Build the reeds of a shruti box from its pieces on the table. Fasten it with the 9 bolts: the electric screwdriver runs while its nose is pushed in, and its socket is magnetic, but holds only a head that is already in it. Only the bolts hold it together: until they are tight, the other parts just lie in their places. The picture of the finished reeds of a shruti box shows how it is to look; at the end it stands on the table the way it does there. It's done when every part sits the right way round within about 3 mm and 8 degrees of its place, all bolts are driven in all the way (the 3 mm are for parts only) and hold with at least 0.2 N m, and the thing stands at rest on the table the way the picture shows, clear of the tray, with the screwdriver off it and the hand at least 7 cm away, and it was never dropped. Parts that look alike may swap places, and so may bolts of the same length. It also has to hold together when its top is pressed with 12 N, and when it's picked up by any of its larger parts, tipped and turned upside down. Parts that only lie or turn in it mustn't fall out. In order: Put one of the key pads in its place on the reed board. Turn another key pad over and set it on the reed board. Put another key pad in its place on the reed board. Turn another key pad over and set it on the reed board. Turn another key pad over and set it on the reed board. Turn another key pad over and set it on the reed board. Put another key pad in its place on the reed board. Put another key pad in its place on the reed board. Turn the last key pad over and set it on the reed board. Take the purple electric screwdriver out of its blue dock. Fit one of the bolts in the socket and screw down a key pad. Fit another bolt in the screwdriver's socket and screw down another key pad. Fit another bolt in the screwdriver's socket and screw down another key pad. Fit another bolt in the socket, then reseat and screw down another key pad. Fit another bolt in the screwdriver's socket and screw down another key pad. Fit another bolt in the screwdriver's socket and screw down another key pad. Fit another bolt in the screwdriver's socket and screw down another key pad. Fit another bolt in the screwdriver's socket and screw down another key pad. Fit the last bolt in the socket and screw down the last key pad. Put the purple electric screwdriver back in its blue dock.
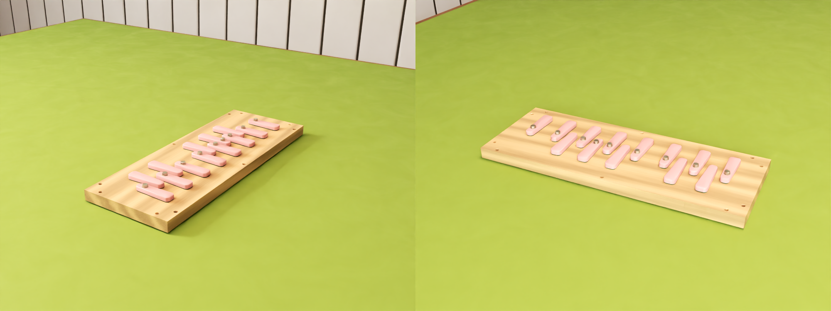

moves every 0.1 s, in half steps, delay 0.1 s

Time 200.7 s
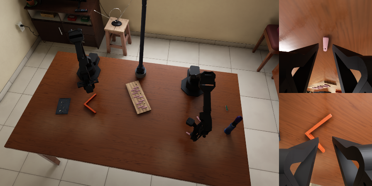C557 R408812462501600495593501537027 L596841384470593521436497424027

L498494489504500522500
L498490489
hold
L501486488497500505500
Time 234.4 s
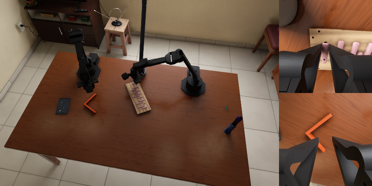C557 R408812462501600495593501537027 L492838501497600501529502404011

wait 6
L496490502
L497496501501498503500
L498504499501494503500
L497508498502492501500
L497508498502492501500
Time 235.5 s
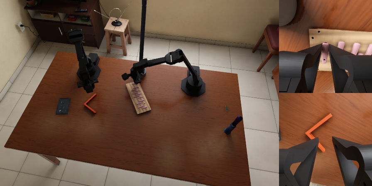C557 R408812462501600495593501537027 L492840501497600501531502405011

hold
hold
L496492495
L496492495
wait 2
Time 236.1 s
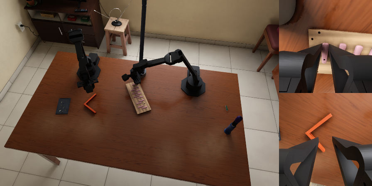C557 R408812462501600495593501537027 L492841501497600502532502405011

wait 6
L496494495
L496496495
L497498493
L497498493
L497498493
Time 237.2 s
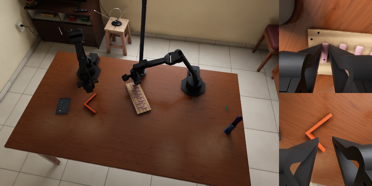C557 R408812462501600495593501537027 L492842501497600502532502405011

L496496495
L496496495
L495496497
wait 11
L496496495501498503514
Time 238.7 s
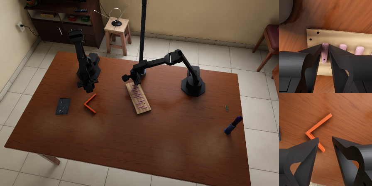C557 R408812462501600495593501537027 L492843501497600502532503405011

L496496495501498503512
hold
hold
hold
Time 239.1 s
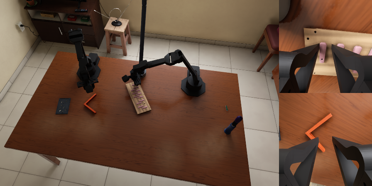C557 R408812462501600495593501536027 L492843500497600502533503406023

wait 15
L495488504
L490462500500498507500
L489430495500496510500
L496394492500494510500
L508370488502486511500
L532388481500470510500
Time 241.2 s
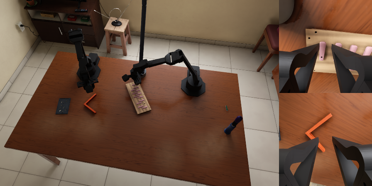C557 R408812462501600495593501536027 L494836499498600502535502407023

L558422472502454508504
L581456466501442506500
L592472461503436507500
L597476458503432507500
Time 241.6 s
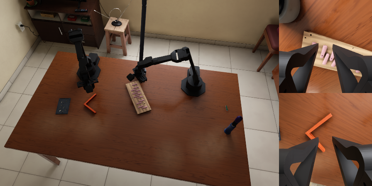C557 R408812462501600495593501536027 L505829495497600501561503420027

L601478455503430507500
L605480456504426505500
L611482455504422505500
L615486453502418504503
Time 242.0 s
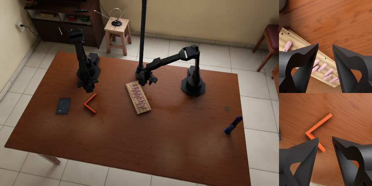C557 R408812462501600495593501536027 L522829489497600501587504451027

L621490452501416506500
L624492450501414506496
L629492450501412506500
L631492451502412504500
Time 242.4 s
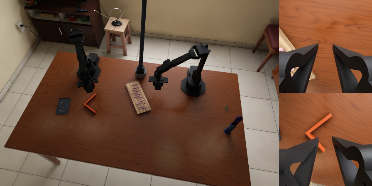C557 R408812462501600495593501536027 L542829481496600500600504497026

L632494453502412504500
L632494453501412503500
L629496453501414503500
L624498454501420503500
